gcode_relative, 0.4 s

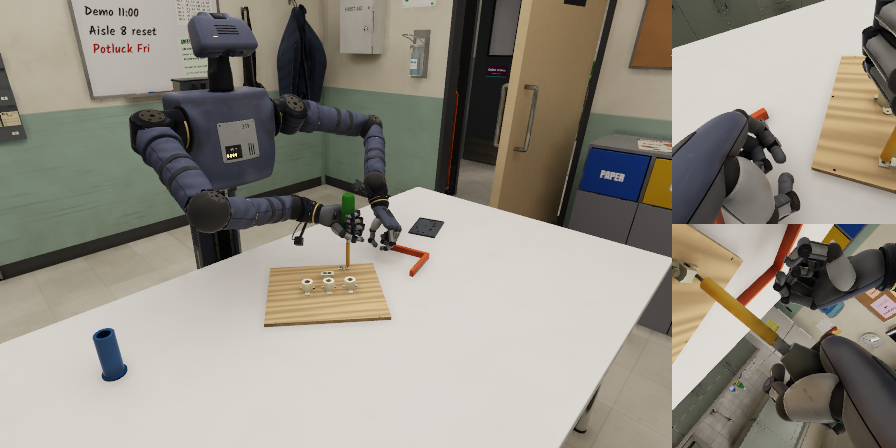R 506 123 144, 99 -13 -8, 11 98 -15, 0, tips 36 62 104, 20 34 73, 5 33 72, -9 28 68, -21 27 68. L 465 243 40, 1 -42 -91, -100 0 -1, 3, tips 18 -33 107, 18 -60 108, 6 -43 75, -10 -41 66, -22 -39 59. Camera 1186 -616 624, -66 63 -41, 69 73 0

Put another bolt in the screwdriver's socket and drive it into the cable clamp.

T1 G91 G1 X0.5 Y-0.2 Z-1.5
T2 G91 G1 X0.0 Y0.0 Z0.0 A0.0 B0.0 C0.0 S3.8
